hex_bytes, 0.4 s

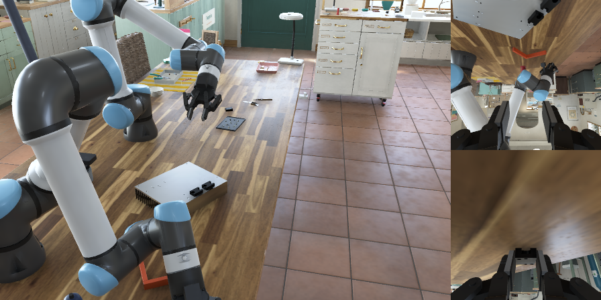R -57 754 587, 23 76 -61, 93 1 36, 24. L -91 506 1248, -19 49 -85, 97 -1 -22, 39. Camera 781, 0 46 89, 100 0 0

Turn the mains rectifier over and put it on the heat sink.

7A482963E7AE8CA858D6C92B7DE8937FB67F80488B
